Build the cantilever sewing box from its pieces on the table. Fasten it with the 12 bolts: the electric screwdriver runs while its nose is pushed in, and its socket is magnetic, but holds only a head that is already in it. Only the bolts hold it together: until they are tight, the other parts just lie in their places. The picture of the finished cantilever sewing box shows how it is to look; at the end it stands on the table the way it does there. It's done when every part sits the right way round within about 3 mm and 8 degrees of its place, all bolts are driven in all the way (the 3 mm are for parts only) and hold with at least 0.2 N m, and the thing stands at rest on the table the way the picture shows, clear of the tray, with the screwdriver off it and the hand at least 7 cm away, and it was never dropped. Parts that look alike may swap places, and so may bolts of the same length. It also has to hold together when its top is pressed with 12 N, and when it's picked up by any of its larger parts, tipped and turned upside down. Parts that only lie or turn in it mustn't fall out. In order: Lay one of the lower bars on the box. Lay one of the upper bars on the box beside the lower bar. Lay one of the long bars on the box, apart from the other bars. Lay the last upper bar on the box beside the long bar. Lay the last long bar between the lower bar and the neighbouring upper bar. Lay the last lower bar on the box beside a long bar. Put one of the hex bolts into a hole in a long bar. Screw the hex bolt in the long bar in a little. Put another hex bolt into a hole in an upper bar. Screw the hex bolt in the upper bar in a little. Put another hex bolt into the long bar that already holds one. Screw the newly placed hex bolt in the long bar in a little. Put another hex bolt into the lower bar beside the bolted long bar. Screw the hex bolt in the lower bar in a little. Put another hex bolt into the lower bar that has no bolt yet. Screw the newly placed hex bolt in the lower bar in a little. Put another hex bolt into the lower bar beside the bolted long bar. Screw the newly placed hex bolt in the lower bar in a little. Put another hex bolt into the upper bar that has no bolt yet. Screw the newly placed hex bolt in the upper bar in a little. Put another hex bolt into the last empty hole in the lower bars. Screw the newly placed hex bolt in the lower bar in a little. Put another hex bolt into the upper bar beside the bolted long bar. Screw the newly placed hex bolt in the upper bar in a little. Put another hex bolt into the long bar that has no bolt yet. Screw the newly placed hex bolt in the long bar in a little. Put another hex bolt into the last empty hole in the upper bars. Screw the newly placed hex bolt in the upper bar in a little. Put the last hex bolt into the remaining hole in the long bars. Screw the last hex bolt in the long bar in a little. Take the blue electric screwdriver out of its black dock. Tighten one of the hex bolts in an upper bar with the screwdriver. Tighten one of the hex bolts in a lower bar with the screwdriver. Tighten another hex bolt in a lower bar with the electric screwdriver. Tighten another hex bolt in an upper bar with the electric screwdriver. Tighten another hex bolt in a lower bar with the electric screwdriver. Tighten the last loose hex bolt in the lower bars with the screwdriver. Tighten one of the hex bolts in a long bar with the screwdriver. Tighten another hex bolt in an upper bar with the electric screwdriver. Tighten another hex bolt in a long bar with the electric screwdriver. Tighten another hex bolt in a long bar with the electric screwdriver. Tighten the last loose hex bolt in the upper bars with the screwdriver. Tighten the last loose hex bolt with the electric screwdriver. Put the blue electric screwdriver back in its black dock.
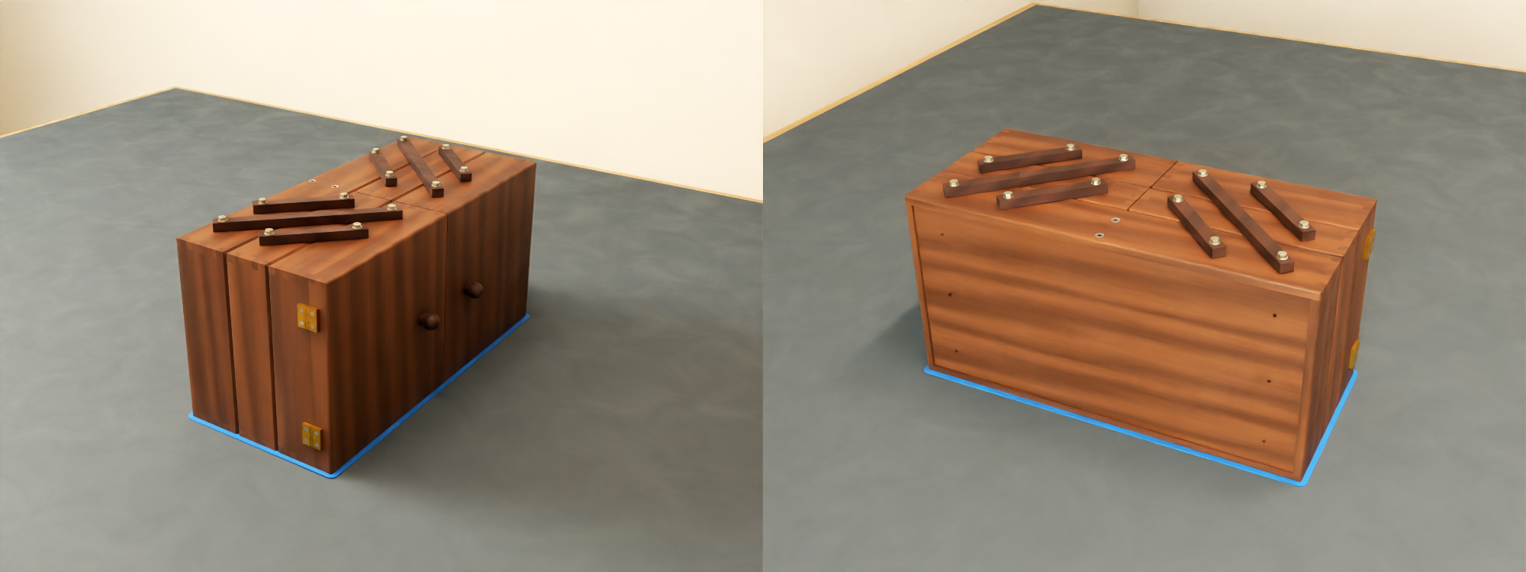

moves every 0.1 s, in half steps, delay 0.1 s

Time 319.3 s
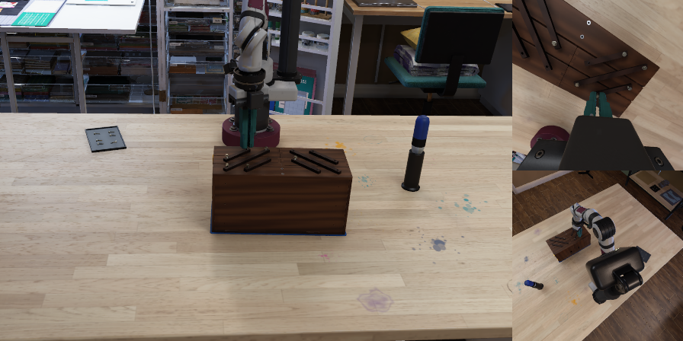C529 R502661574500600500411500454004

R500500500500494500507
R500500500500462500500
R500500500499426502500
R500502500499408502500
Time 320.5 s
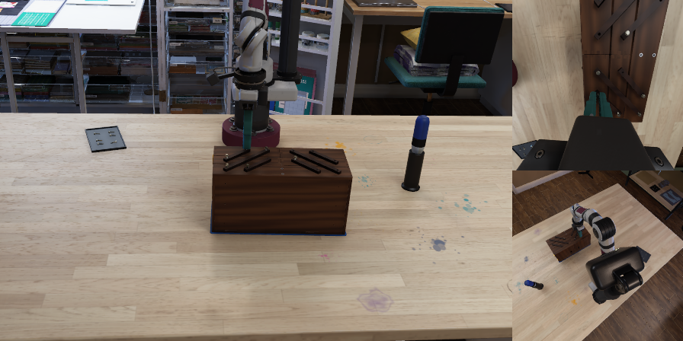C529 R501661574500600500495500400005

R500500500500494500507
R501500498500462500500
R501500498500426500500
R500500500500408500500
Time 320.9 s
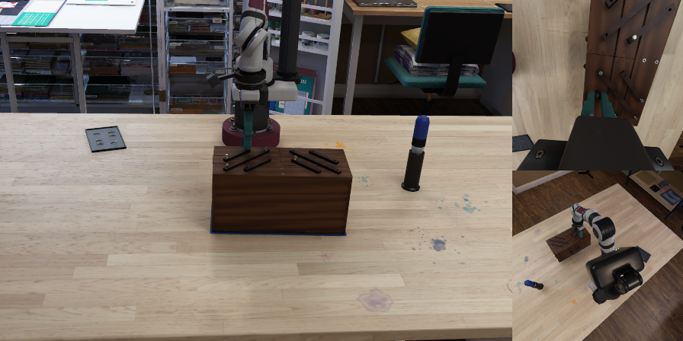C529 R501661574500600500522500403012

R497500501500406500500
R498500499498406499500
R500498500498412499500
R500498500500444500500
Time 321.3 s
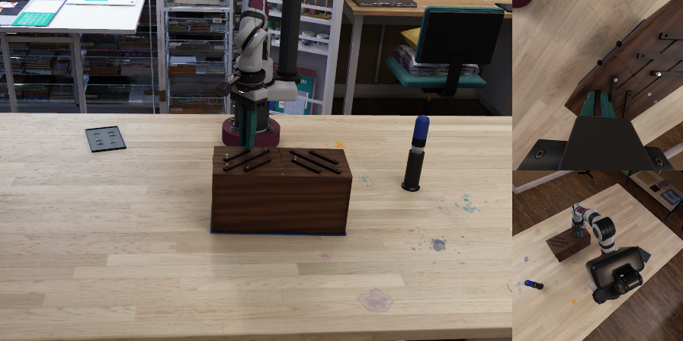C529 R501661574500600500579500438012

R500500500500480500488
hold
hold
R500500500500500500500
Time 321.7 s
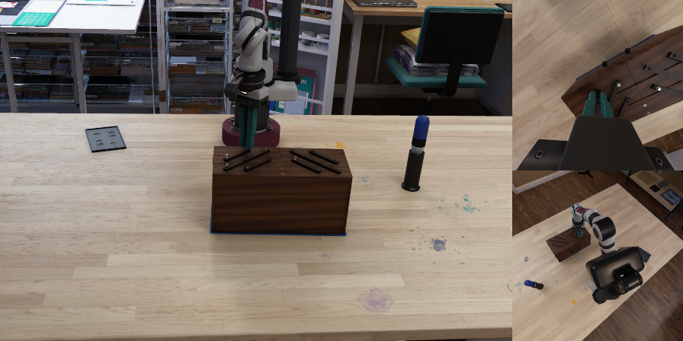C529 R501661574500600500584500446005

hold
R500502500
R500504500500508500500
R500504500500546500500
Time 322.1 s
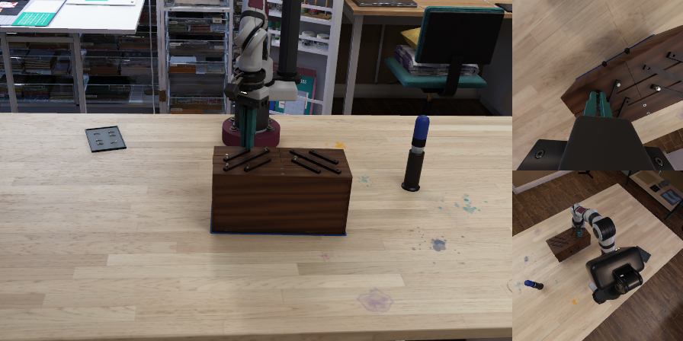C529 R501661573500600500583500444004

R500504500502588501500
R500504500502610501500
R500504500500614500500
R500504500500614500500
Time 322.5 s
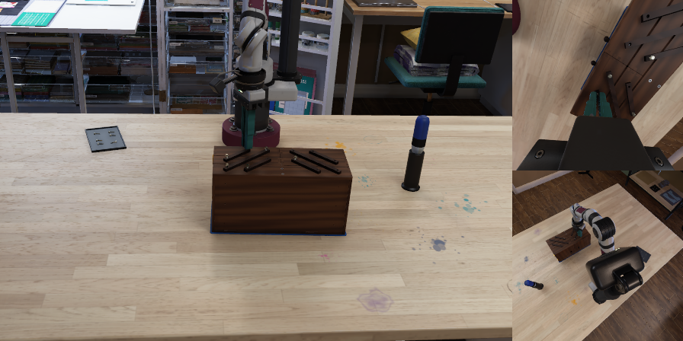C529 R501661574500600500525500403004

R500504500502614501500
R500504500502616501500
R500504500500616500500
R500506500500614500500
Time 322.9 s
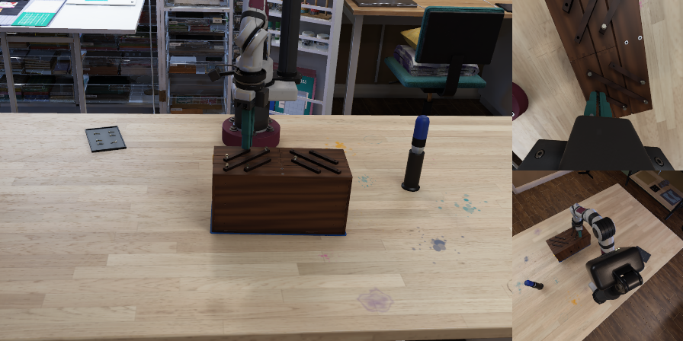C529 R502661574500600500445500416004

R500506500501614498500
R500506500501614498500
R500504500502616501500
R500504500502616501500
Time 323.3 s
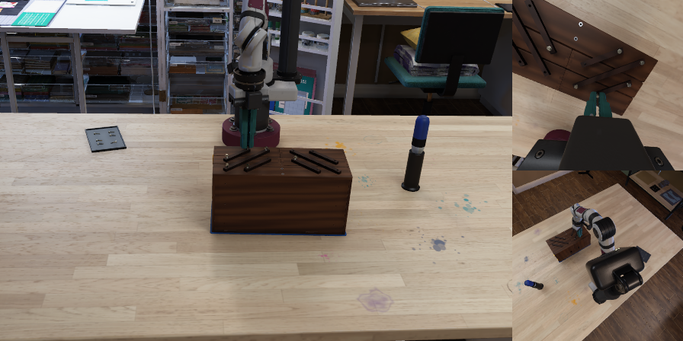C529 R502661574500600500401500485004

R500504500500614500500
R500504500500614500500
R500504500500614500500
R501504498500614500500
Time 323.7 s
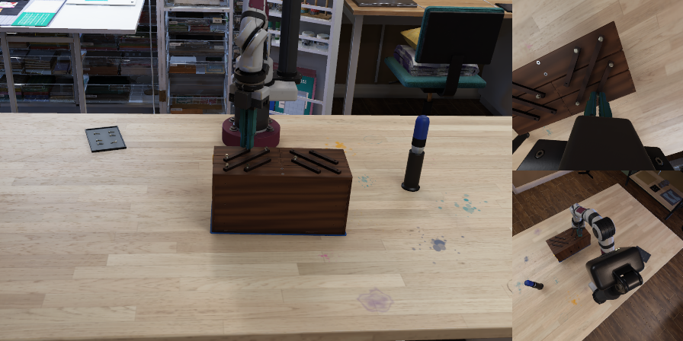C529 R502661574500600500422499563004

R501504498500616500500
R501504498500616500500
R500504500498614499500
R500504500497614501500
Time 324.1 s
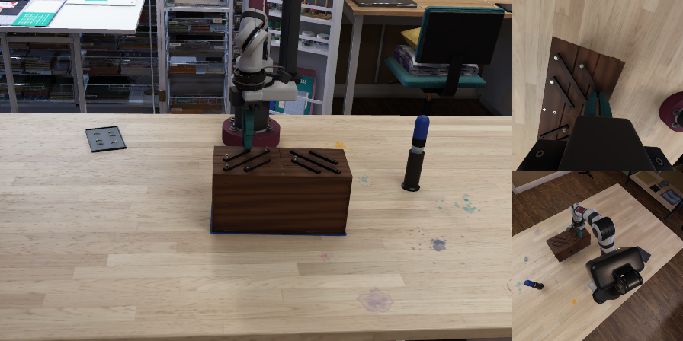C529 R502661573500600501484499599004

R500504500499614502500
R500504500502614501500
R500504500500616500500
R500504500500616500500
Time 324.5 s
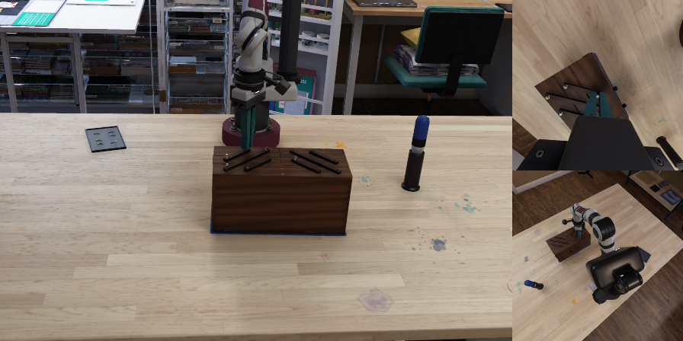C529 R502661573500600500570500571004

R501504498502614501500
R501504498502614501500
R501504498500608500500
R501504498500570500500
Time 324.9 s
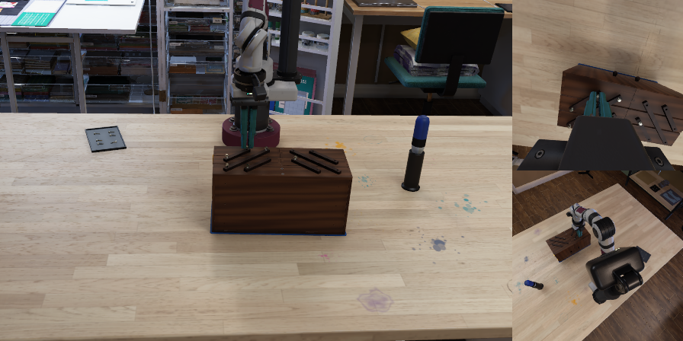C529 R502662573500600500600500498004

hold
hold
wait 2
R500502500
R500498500
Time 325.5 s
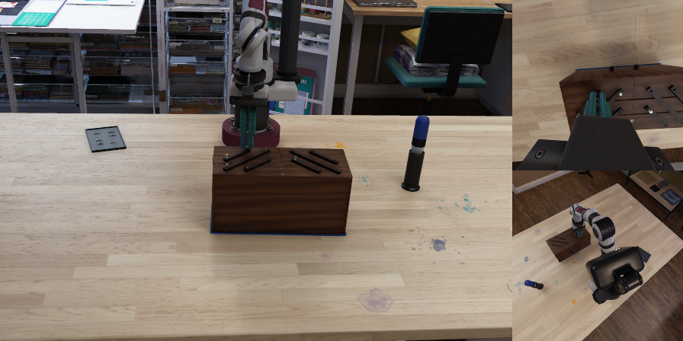C529 R501662573500600500599500487004

R500496500
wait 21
R500494500500500500514
R500494500500500500509
hold
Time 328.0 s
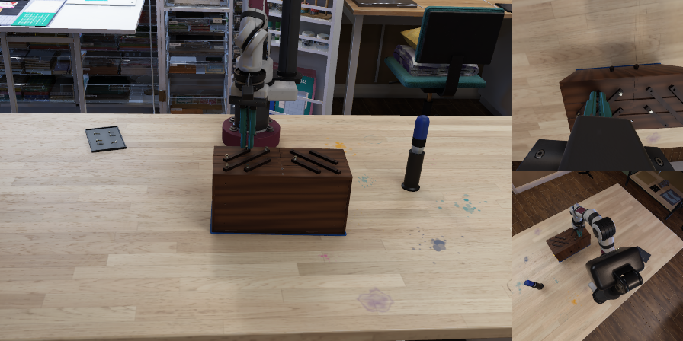C529 R501661573500600499599500486014

hold
hold
R497496501
R496486501500498500500
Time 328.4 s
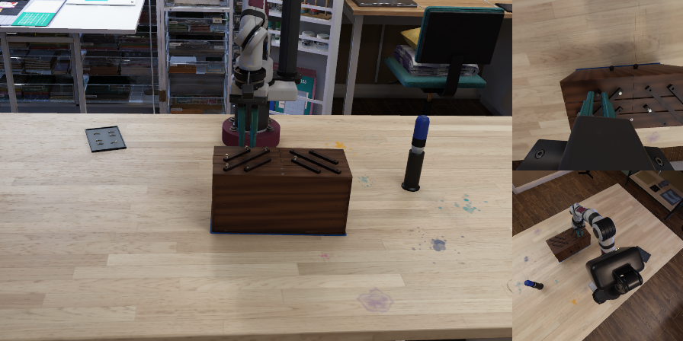C529 R501661573500600500599500486013

R481476500500490500503
R464470500500482500500
R439470506498470499500
R416478510497460501495
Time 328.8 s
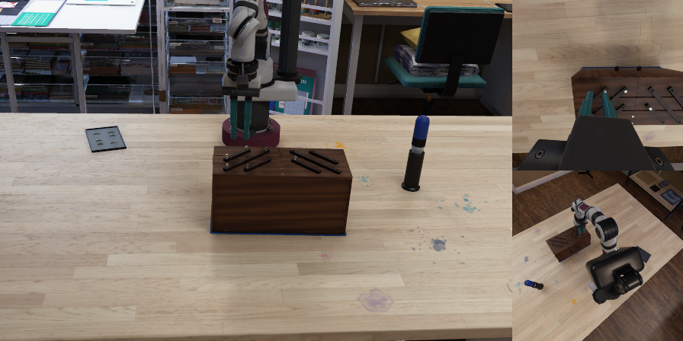C529 R494654573501600499600499500016

R403494516497452501500
R397510521497448503500
R394518524497448503500
R390522529496448505500
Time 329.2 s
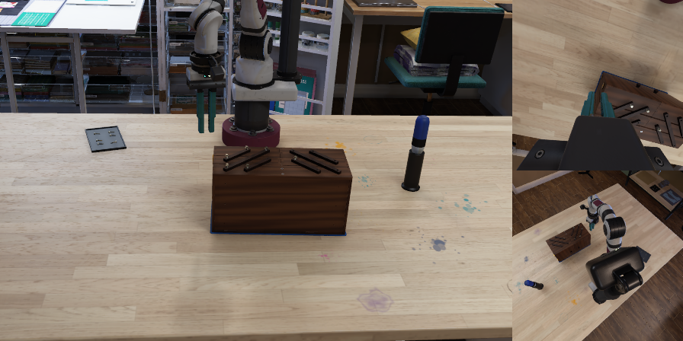C529 R472655577501600497593500536011

R395524537496450505500
R401526545497450508503
R405528551499450508500
R410530555499450508500
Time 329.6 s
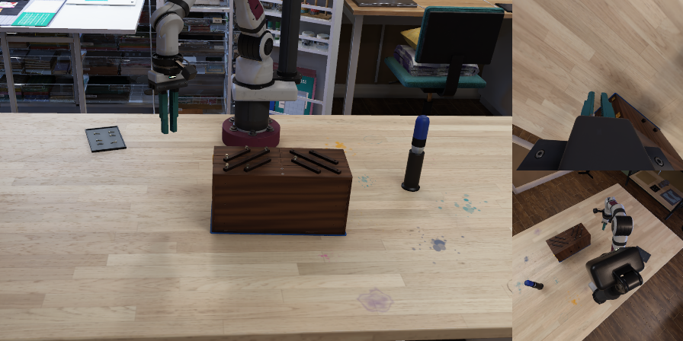C529 R454660585500600494577504564011

R412532562499450508496
R410534568499452510500
R417538572499452510500
R424540575500452511500
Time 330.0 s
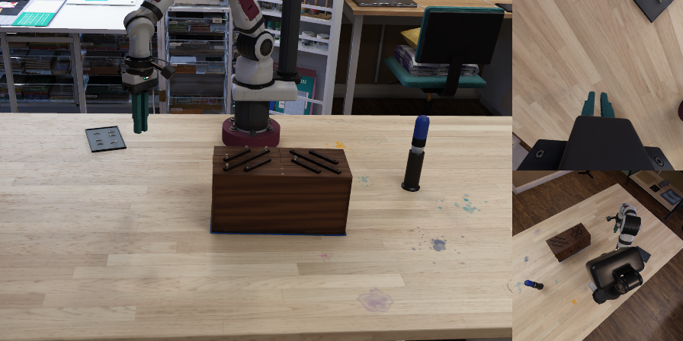C529 R433667600498600492546508589010

R429540581503452510500
R432540584505454510500
R440542585504454512500
R447546587504454512500
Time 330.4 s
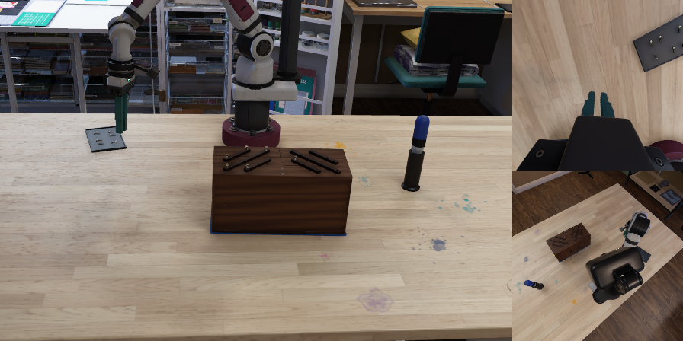C529 R419676617494599491512509599010

R452546591507454511500
R458546593507456509500
R466544596507456509500
R469544597509458512500
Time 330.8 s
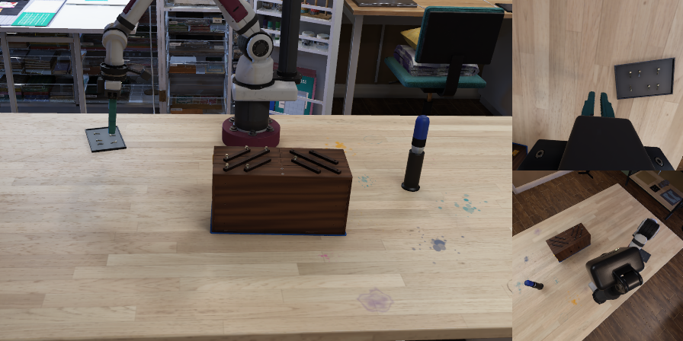C529 R410685637491599492479506597010

R478544586509464510500
R485538567508472507500
R491528543507482505500
R496518524
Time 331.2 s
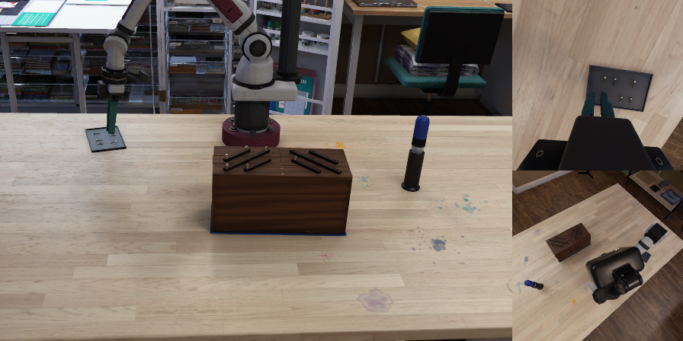C529 R406693651488599494458501591010

R500508511502498501500
R501502503
hold
hold
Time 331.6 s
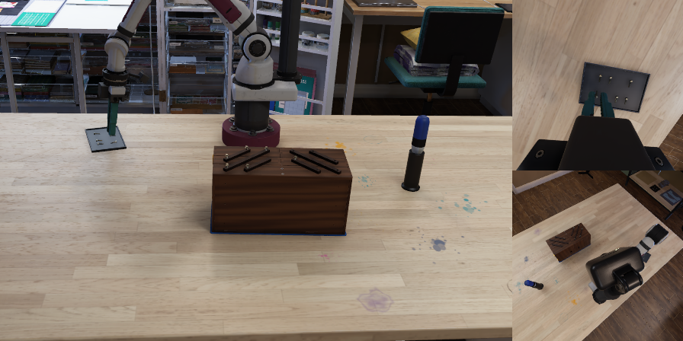C529 R406694653488599494457500590010

hold
hold
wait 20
R502504501500498500500
R506508502
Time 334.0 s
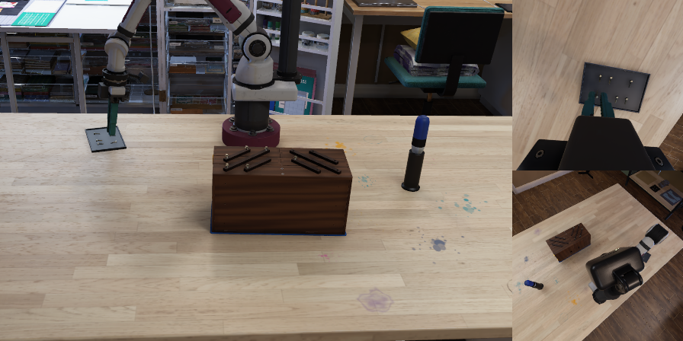C529 R406695653488599494457500590010

R511516506
R516522508500498500500
R516526508
R511524506
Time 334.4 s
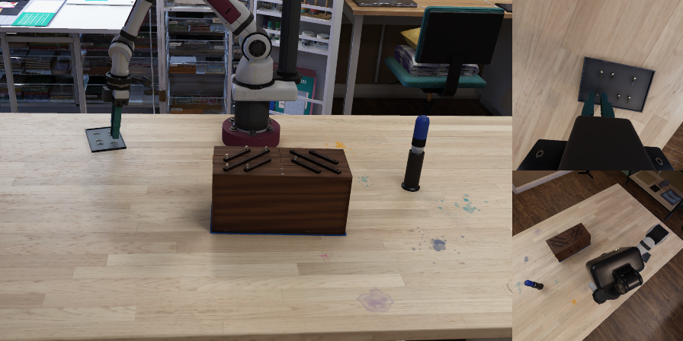C529 R409699654488599494456500590010

R506518502
R502514501
R502510501
hold
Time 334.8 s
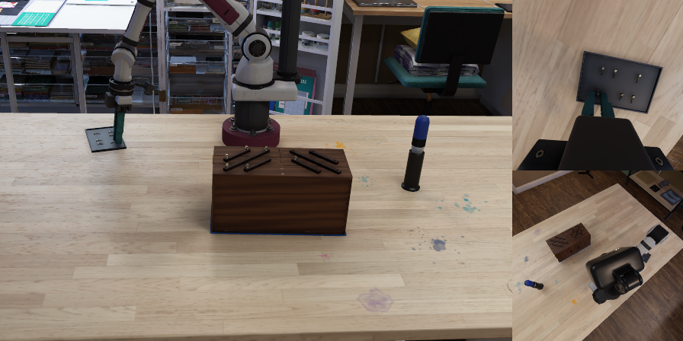C529 R410702654488599494456500590010

R500502500500500500490
hold
hold
hold
hold
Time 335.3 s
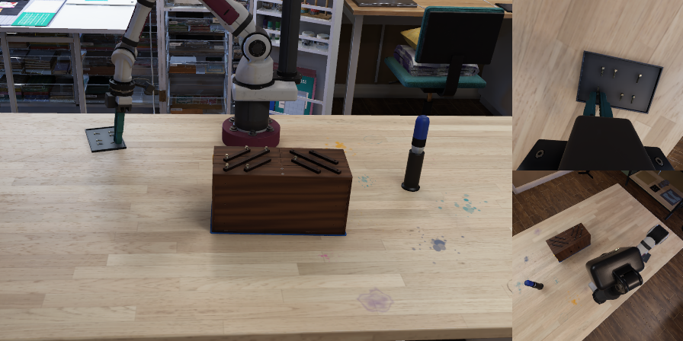C529 R410702654488599494456500590006

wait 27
R500498500
R500492500
R500484500
R501478496
R505472487499500497500
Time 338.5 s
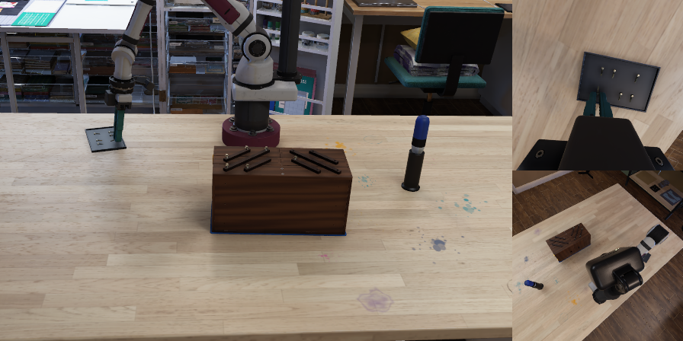C529 R410699654488599494456500590006

R510464472498498493500
R519456454497498486500
R529450438497498480500
R541446421496498475500
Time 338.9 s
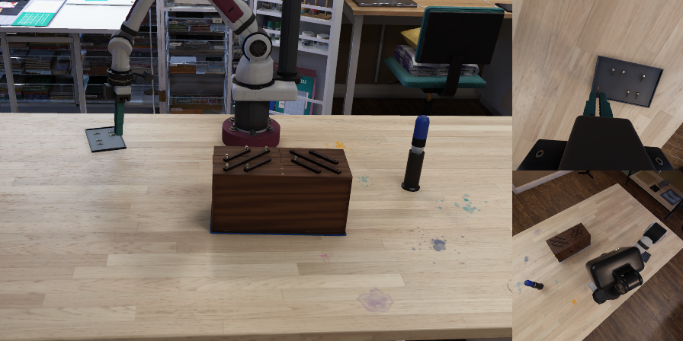C529 R414690645496600493455504589006

R550444414497498473500
R555442411495498473500
R559444413496498471500
R562448416497498471500
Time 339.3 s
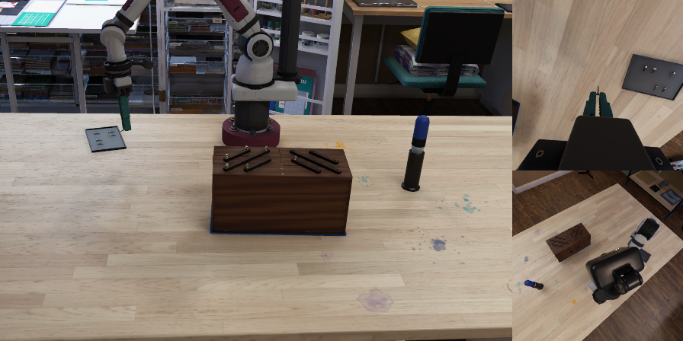C529 R424679629512599492456512589006

R568448418500498470500
R573448422502498471500
R578450426502498471500
R581450427504496472500
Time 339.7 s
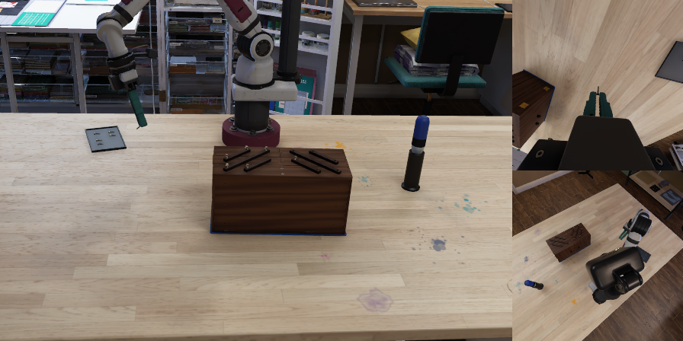C529 R440667611533594495458520588006

R585450428506496470500
R587452434506496470500
R590456439507498469500
R594460440511496470500
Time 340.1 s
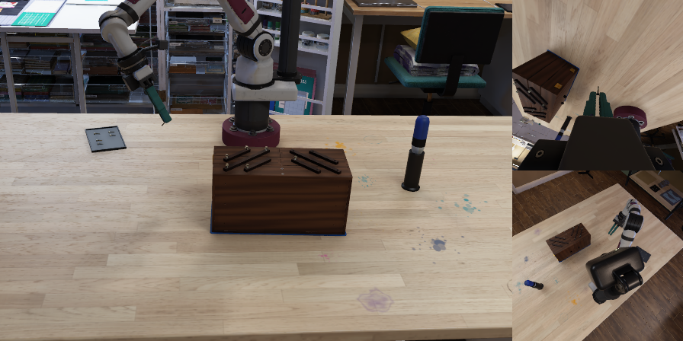C529 R456658599548588501459522588006

R597464441513496471500
R600470446513496471500
R604476452515496471500
R608478458516494472500
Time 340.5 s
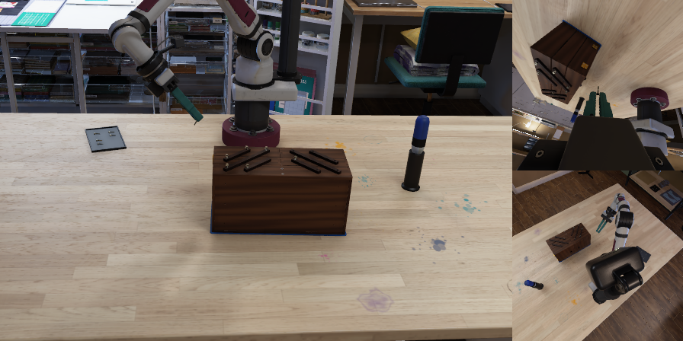C529 R479650586566574513460520589006

R611480463518494473500
R610486465520494473500
R610492467520494473500
R610498471521494476500
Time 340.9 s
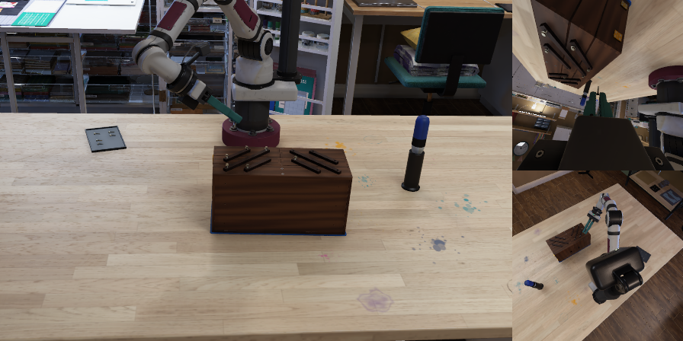C529 R502647579576559527458514590006

R612504478523492476500
R612512483525492477500
R609520486526492480500
R601528491523494483500
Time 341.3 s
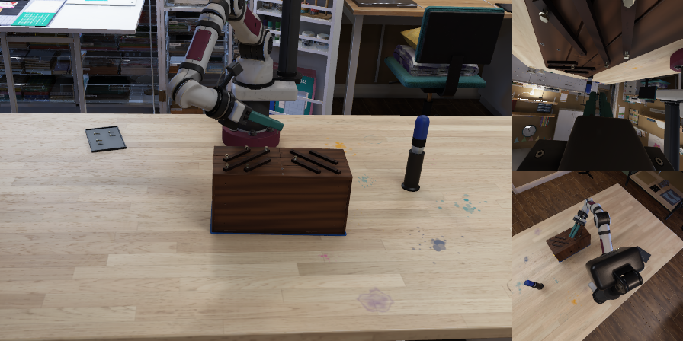C529 R526649575581541542453503588006

R587532495521494484500
R562532499517496489500
R540528500511498493500
R520520499
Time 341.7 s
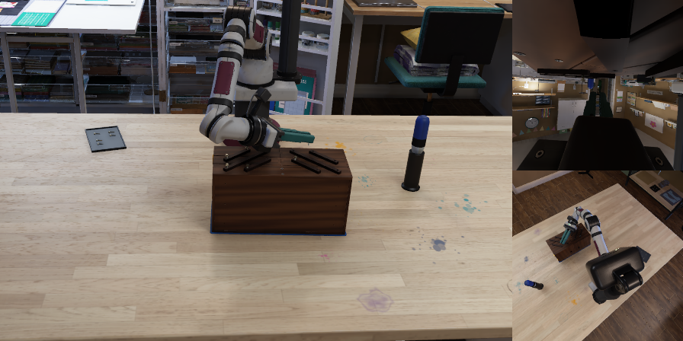C529 R540656575582528549449496586006

R507512498
hold
hold
hold
hold
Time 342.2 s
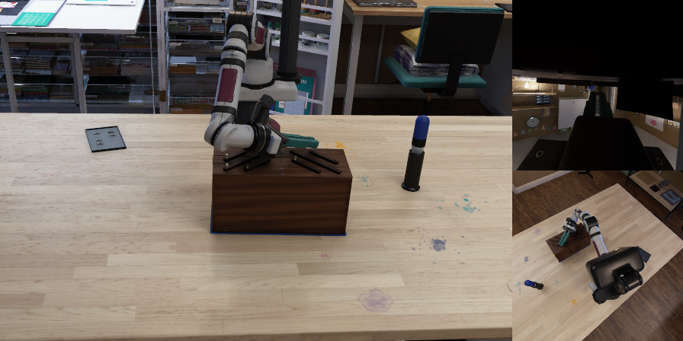C529 R541657575582528549450496586006

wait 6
R499502502
hold
R500504500
R501506498
hold
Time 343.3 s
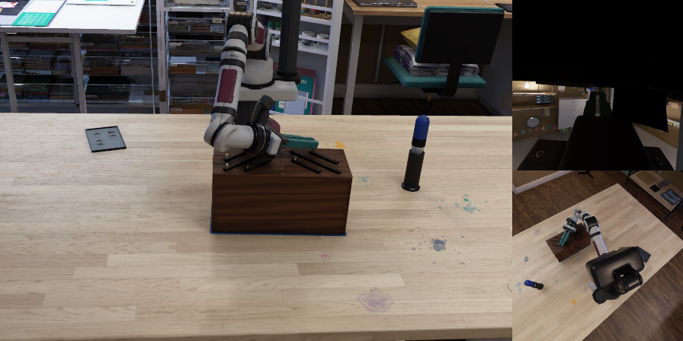C529 R541658575582528549450496586006

R500502500
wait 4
R500502500
R501506498
R501508498
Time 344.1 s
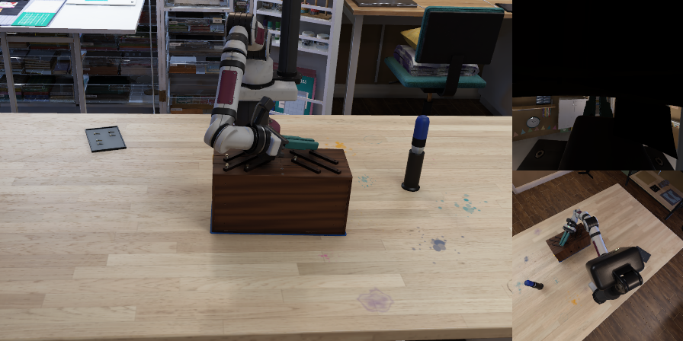C529 R541659575582528549450496586006

R500504500
hold
hold
hold
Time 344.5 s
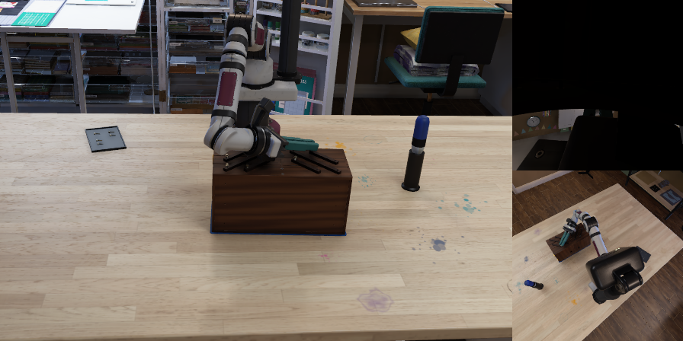C529 R541659574583527549450497586006

hold
hold
R501504503
hold
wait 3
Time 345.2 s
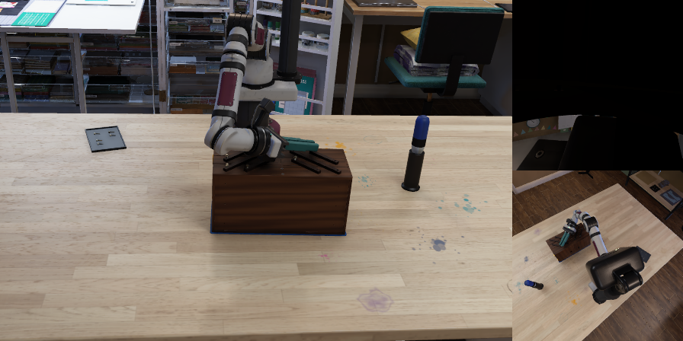C529 R541659575582528549450496586006

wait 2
R498504499
hold
R500504500
R500502500
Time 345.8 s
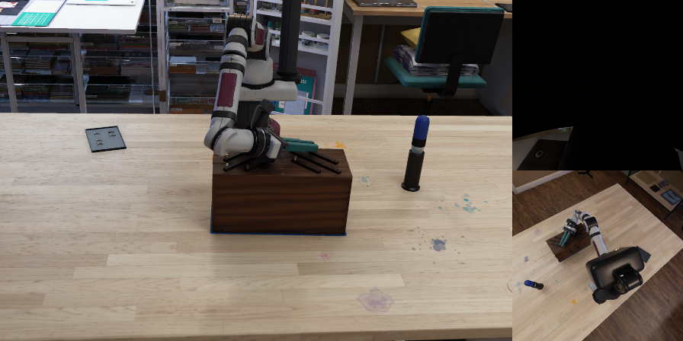C529 R541660575583528549450496586006

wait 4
R499502502
hold
hold
R498502499
R499502497
hold
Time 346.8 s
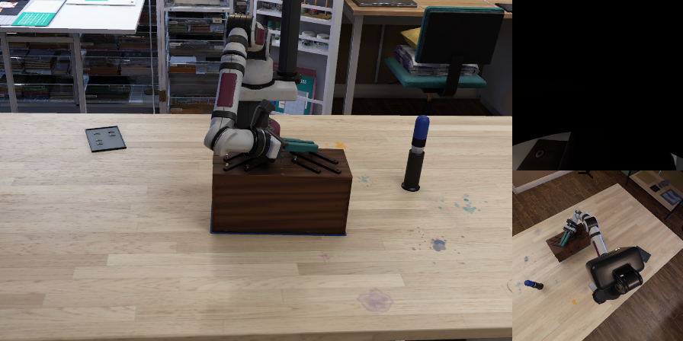C529 R541660575583527549450496586006

R501502498
R500502500
hold
hold
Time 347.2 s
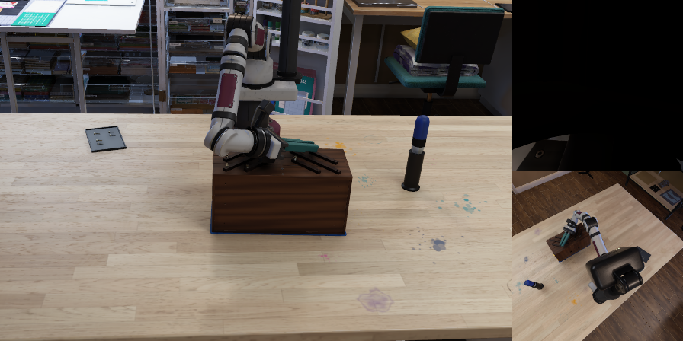C529 R541660575582528549450496586006

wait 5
R501502498500500500514
R501502498500500500507
hold
hold
